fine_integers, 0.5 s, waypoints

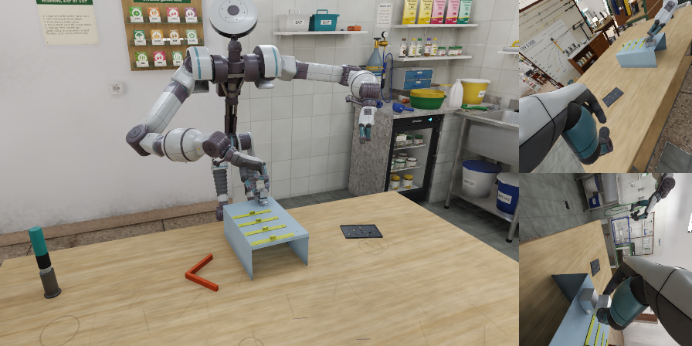R 765 -107 192, 72 10 -69, -7 99 8, 14, tips 21 33 153, 23 79 155, 9 56 78. L 615 451 274, 0 0 -100, -87 50 0, 1, tips 24 -43 133, 27 -74 135, 9 -54 92. Base. Camera 1939 -520 752, -88 31 -37, 33 94 -1
76452,-10665,19160,-462,23344,1240,1417,2121,3323,15270,2323,7939,15452,894,5621,7823,61545,45126,27449,-15730,27177,-17,88,2414,-4288,13303,2691,-7383,13528,877,-5448,9236,0,0,0

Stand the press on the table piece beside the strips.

76568,-10924,19154,-459,23349,1241,0,2318,5311,14697,2623,5942,14840,895,5623,7814,61505,45117,27442,-15729,27176,-20,99,2424,-4325,13313,2615,-7365,13531,877,-5452,9251,9,2,1
